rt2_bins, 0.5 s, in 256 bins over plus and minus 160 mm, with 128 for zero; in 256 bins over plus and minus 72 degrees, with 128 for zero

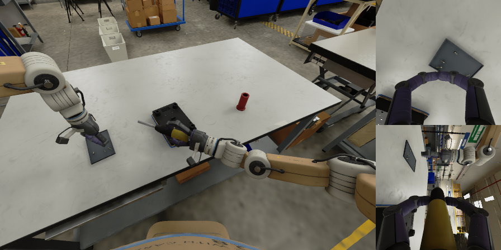R 424 78 158, 38 93 3, -1 -3 100, 23, tips 0 -22 130, 0 18 130. L 420 340 76, 0 1 -100, 39 92 1, 0, tips 0 7 129, 0 -7 129. Base. Head 0 50. Camera 101 1 574, 64 0 -77, 0 -100 0

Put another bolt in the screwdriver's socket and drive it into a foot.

0 128 129 128 128 128 128 238 128 128 128 128 128 128 143 90 150 128 128 70 255 128 128 128 128 128 128 128 128 128 128 128
